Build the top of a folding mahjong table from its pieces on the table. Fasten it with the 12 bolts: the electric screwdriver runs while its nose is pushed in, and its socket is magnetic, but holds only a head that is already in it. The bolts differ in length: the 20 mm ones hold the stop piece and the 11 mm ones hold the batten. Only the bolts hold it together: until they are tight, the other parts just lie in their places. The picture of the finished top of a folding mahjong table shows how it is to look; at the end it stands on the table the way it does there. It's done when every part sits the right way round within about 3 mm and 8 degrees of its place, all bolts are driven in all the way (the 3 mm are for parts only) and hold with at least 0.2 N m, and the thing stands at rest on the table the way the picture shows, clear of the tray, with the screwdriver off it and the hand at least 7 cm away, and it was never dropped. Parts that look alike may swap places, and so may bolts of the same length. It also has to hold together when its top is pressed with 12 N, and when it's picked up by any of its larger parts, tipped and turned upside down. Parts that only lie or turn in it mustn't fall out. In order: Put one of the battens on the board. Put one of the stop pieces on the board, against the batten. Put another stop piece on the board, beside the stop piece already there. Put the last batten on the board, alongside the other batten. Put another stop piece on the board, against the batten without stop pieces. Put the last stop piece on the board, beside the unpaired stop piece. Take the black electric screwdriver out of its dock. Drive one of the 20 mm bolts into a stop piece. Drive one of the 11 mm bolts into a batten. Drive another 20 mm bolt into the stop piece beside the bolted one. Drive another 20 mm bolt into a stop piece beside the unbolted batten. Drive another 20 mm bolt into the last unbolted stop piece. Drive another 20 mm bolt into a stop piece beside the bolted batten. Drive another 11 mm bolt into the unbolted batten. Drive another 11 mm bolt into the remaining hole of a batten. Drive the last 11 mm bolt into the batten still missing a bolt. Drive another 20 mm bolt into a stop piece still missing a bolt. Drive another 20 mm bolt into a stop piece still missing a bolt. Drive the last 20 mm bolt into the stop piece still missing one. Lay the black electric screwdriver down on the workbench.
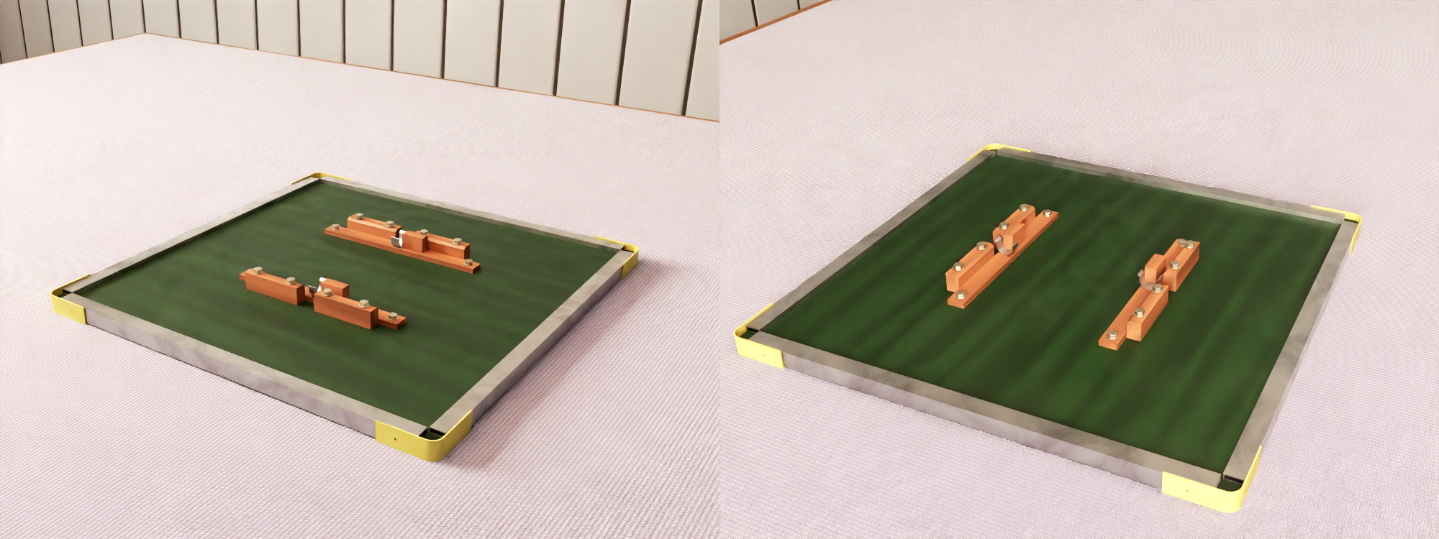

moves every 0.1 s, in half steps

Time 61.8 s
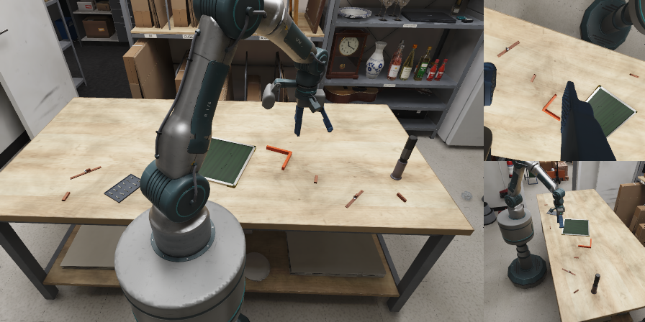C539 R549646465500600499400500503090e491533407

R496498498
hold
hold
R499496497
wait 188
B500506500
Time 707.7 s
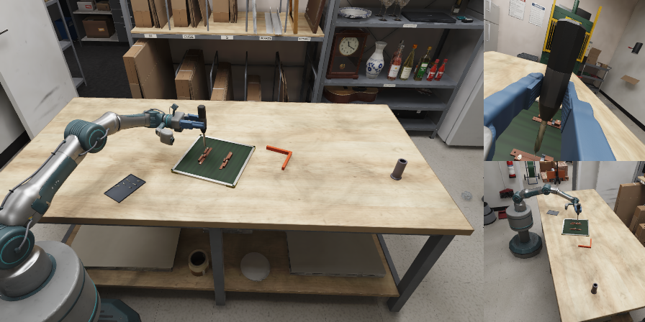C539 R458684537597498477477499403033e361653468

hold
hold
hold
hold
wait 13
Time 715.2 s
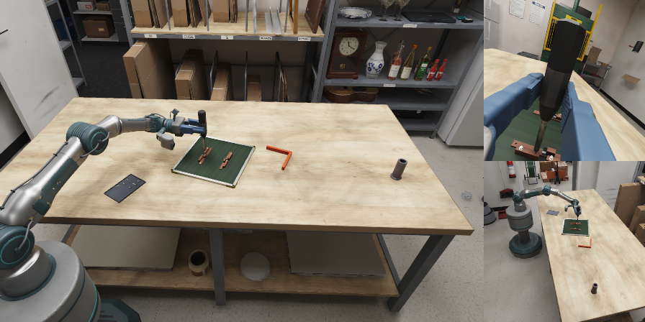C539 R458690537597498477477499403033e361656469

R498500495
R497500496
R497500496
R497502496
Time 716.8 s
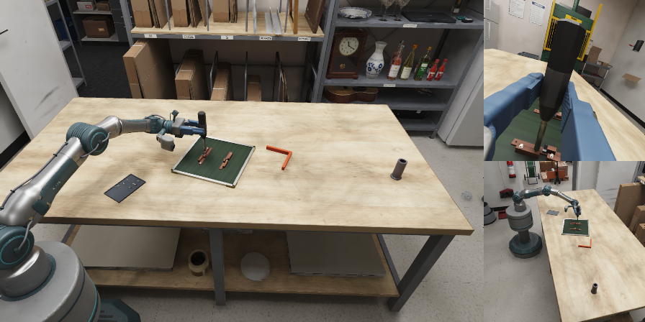C539 R458692537597498477477500403033e361656469

hold
hold
hold
hold
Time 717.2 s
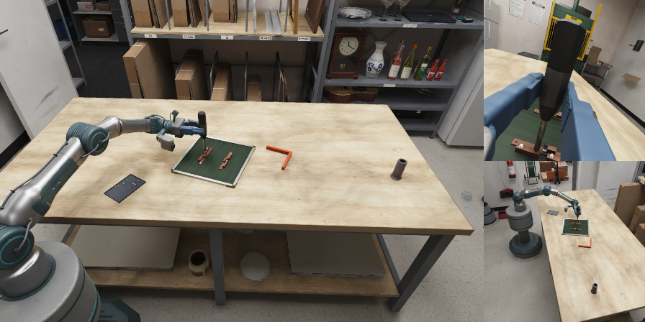C539 R458692537597498477477500403033e361656469

hold
R498500495
hold
R496500494
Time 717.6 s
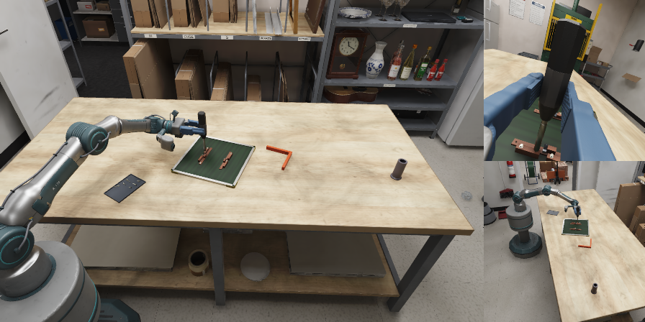C539 R458692536597498478478501403033e361656469

R496502495498500499500
R496502498
hold
R498502499
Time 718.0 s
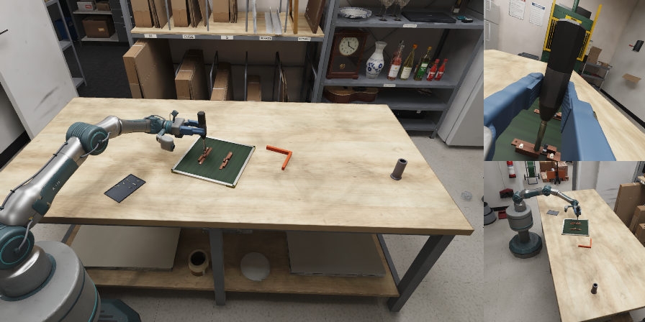C539 R457692537597497478478501403033e361656469

R498502499
R500502500
hold
R501502498
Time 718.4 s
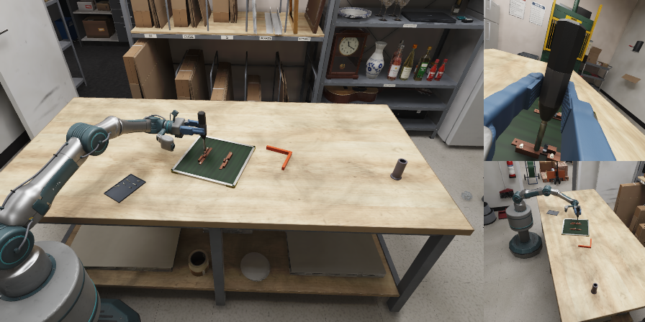C539 R458692537597497477477500403033e361657470

R500502496
hold
R498500495
R498502495
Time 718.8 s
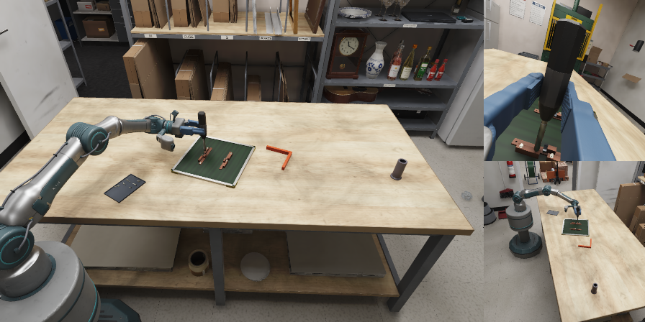C539 R458692537597498478478500403033e361656469

hold
hold
hold
hold
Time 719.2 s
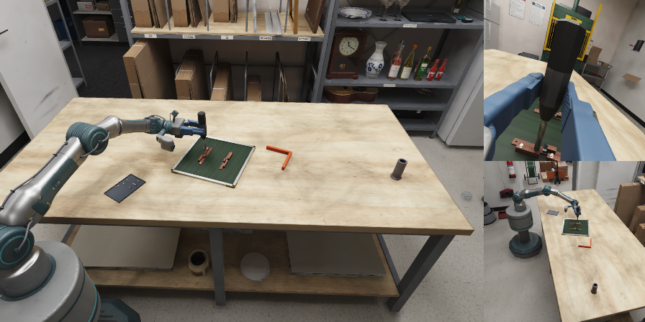C539 R457692537597498478478501403033e361656469

hold
hold
R499498497
R498494499
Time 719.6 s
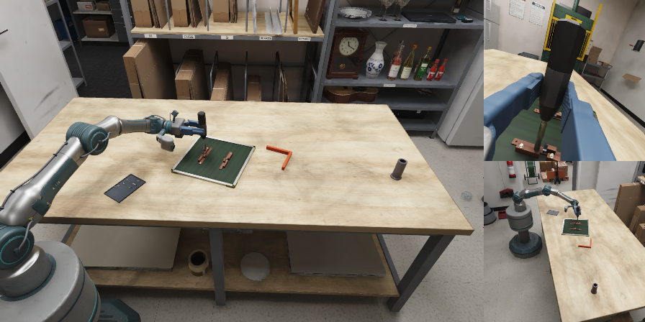C539 R457692537597498478478501403033e361656469

R498490499
R498488499
R499484497
hold
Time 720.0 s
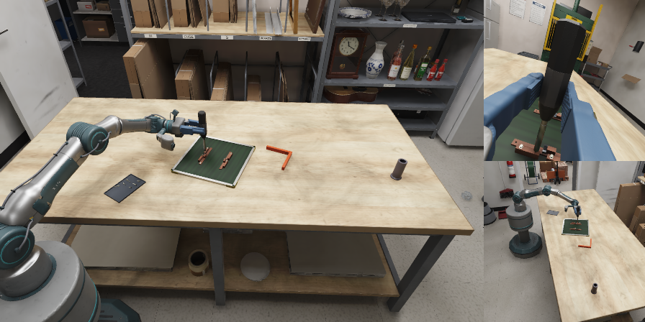C539 R458691537597498478478499403033e361656469

R497488496
hold
hold
hold
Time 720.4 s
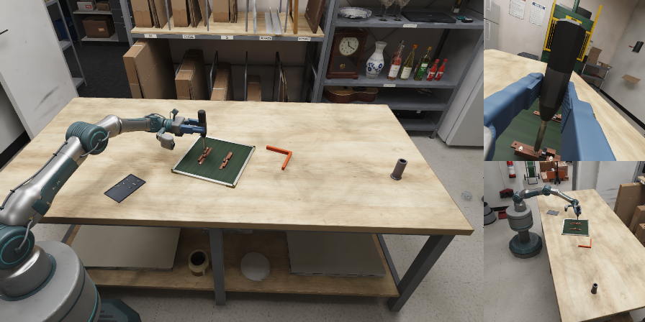C539 R458690537597498478478500403033e361655469

hold
hold
R497496496
R497498496
R497500496
